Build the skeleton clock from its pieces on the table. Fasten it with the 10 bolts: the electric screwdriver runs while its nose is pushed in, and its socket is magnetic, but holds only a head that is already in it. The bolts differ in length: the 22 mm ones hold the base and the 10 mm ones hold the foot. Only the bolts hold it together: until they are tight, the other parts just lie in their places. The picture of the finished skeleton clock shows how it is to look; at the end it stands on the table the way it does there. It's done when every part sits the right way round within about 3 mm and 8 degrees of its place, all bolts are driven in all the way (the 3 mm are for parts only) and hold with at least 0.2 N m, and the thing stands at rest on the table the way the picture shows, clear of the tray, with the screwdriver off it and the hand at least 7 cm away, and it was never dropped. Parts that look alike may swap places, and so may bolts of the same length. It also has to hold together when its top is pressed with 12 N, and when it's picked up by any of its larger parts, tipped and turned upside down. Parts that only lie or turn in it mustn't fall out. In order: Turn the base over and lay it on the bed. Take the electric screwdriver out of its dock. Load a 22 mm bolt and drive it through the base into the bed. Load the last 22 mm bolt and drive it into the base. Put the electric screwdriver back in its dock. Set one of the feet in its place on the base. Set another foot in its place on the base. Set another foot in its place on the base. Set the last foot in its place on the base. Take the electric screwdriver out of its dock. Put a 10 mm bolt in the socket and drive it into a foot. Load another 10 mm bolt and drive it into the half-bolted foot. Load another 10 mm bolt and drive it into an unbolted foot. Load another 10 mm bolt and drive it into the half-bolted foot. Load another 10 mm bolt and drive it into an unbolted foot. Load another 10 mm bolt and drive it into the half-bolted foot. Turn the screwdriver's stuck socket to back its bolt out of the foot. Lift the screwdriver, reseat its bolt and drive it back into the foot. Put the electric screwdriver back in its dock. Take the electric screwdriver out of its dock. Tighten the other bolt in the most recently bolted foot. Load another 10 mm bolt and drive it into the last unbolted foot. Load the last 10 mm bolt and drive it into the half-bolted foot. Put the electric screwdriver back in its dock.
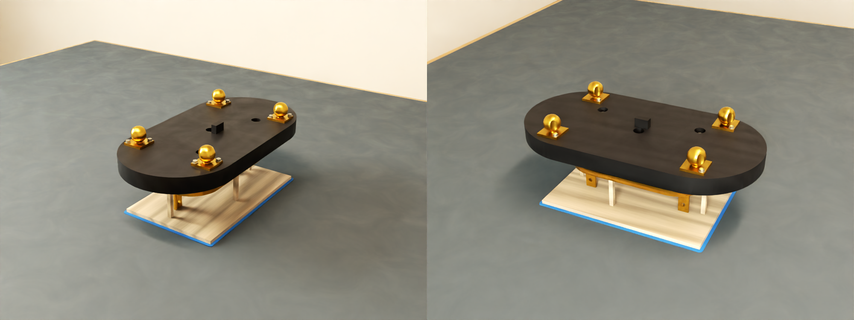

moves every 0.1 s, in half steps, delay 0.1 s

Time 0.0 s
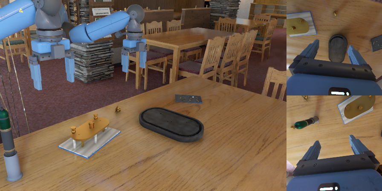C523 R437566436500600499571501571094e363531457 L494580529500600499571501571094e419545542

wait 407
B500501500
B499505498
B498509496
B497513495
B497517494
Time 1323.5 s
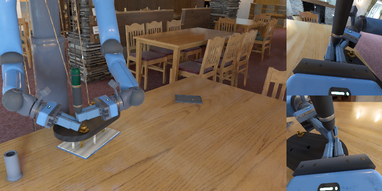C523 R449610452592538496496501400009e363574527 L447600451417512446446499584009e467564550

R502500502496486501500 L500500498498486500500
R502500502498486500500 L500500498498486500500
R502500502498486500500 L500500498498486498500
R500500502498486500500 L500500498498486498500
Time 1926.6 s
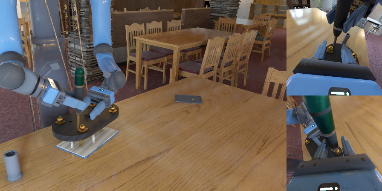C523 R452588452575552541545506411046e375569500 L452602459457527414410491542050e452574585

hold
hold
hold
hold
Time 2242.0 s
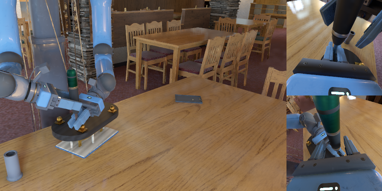C523 R448587452580541543545505411059e373570501 L444607446460539417409496542014e454573573

hold
hold
hold
hold
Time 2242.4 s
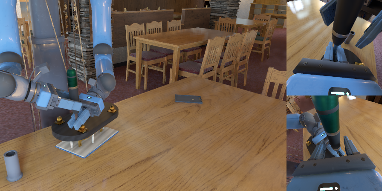C523 R448587452580541543545505411059e373570501 L444607447460539417409496542014e454573573

hold
hold
hold
hold
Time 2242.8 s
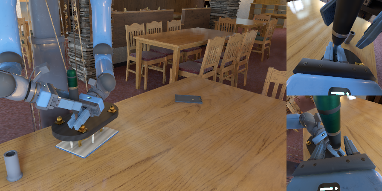C523 R448587452580541543545505411059e373570501 L444607446460539417409496542014e454573572

hold
hold
hold
hold
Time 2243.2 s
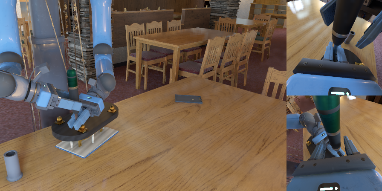C523 R448587452580541543545505411059e373570501 L444607446460539417409496542014e454573572

hold
hold
hold
hold
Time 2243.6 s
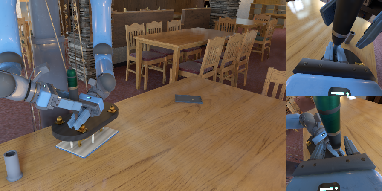C523 R448587452580541543545505411059e373570501 L444607446460539417409496542014e454573572

L498500498500500500514
L498500498500500500508
hold
hold
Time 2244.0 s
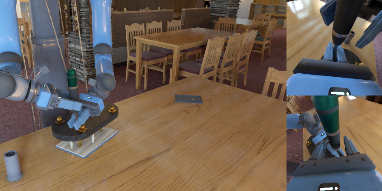C523 R448587452580541543545505411059e373570501 L444607447460539417409496542014e454573573

hold
L500500498
hold
hold
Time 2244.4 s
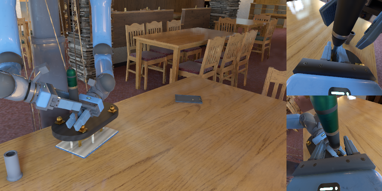C523 R448587452580541543545505411059e373570501 L443607446460539417409496542022e454573572

hold
hold
hold
hold
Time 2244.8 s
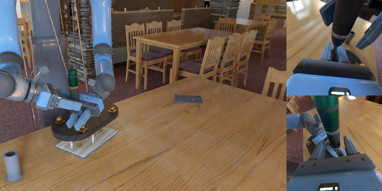C523 R448587452580541543545505411059e373570501 L444607446460539417409496542022e454573572

hold
hold
hold
hold
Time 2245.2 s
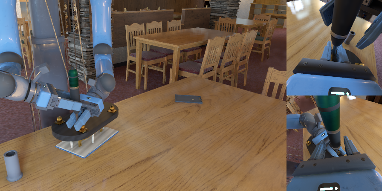C523 R448587452580541543545505411059e373570501 L444607446460539417409496542022e454573572

hold
hold
hold
hold
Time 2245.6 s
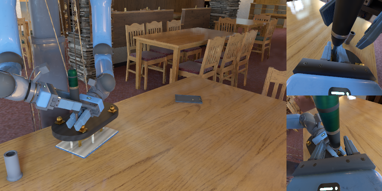C523 R448587452580541543545505411059e373570501 L444607446460539417409496542022e454573572

hold
hold
hold
hold
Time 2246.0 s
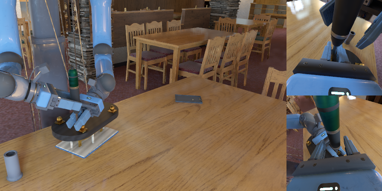C523 R448587452580541543545505411059e373570501 L444607446460539417409496542022e454573572

hold
hold
hold
hold
